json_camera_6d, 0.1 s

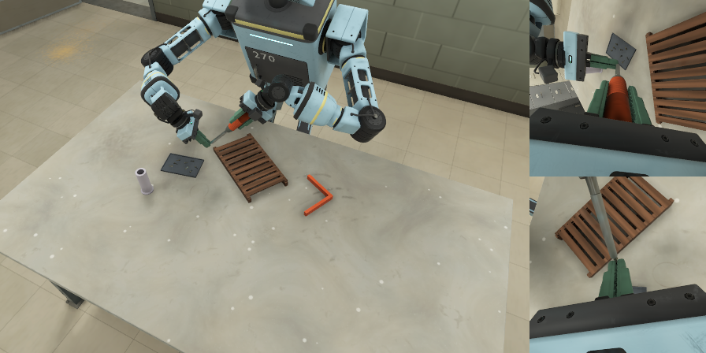R -215 -123 1385, 57 54 62, -2 76 -65, 2. L -97 -188 1308, -71 45 55, 71 47 53, 29. Base. Camera 1118, 0 -65 -76
{"right": {"position": [-0.215, -0.123, 1.385], "rotation": [0.820, -0.360, -0.444, -0.016, 0.762, -0.647], "gripper": 0.002}, "left": {"position": [-0.097, -0.188, 1.308], "rotation": [0.023, -0.761, 0.648, 0.708, 0.470, 0.527], "gripper": 0.029}, "base": [0.000, 0.000, 0.000]}

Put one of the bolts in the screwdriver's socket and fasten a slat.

{"right": {"position": [-0.215, -0.123, 1.385], "rotation": [0.820, -0.360, -0.444, -0.016, 0.762, -0.647], "gripper": 0.000}, "left": {"position": [-0.096, -0.186, 1.306], "rotation": [0.023, -0.761, 0.649, 0.707, 0.472, 0.528], "gripper": 0.000}, "base": [0.000, 0.000, 0.000]}
